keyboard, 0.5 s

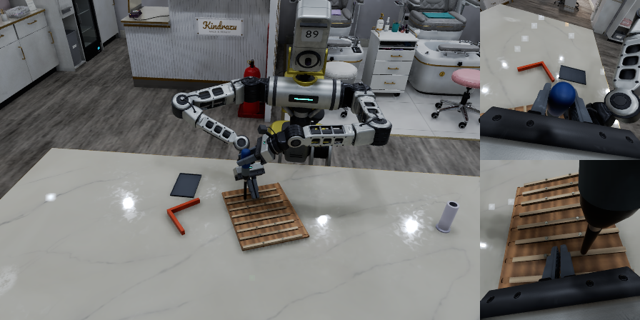R 62 908 1085, 25 72 -65, -93 0 -36, 4. L 8 733 1074, -85 52 10, 11 0 99, 34. Base. Camera 940, 0 57 82, 100 0 0

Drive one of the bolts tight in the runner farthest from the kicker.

R> z3 L> a1 f3 x34
